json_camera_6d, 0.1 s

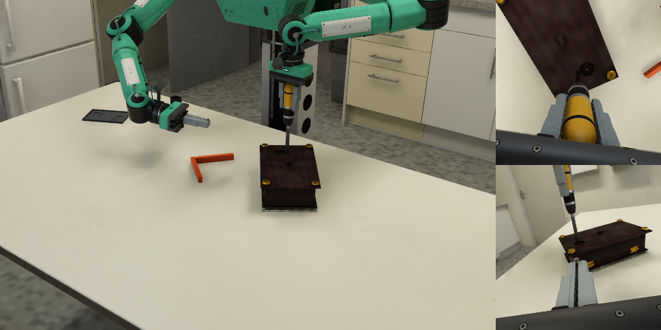R -124 -122 1830, 95 23 -21, -29 43 -85, 2. L 114 -166 1737, -1 89 45, -80 -28 53, 30. Base. Camera 860, 1 -89 -45
{"right": {"position": [-0.124, -0.122, 1.830], "rotation": [0.102, -0.873, -0.477, -0.293, 0.432, -0.853], "gripper": 0.002}, "left": {"position": [0.114, -0.166, 1.737], "rotation": [-0.599, 0.356, -0.717, -0.801, -0.280, 0.529], "gripper": 0.030}, "base": [0.000, 0.000, 0.000]}

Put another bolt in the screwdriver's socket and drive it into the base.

{"right": {"position": [-0.124, -0.122, 1.829], "rotation": [0.102, -0.873, -0.478, -0.293, 0.432, -0.853], "gripper": 0.000}, "left": {"position": [0.115, -0.163, 1.739], "rotation": [-0.601, 0.358, -0.715, -0.799, -0.279, 0.532], "gripper": 0.020}, "base": [0.000, 0.000, 0.000]}
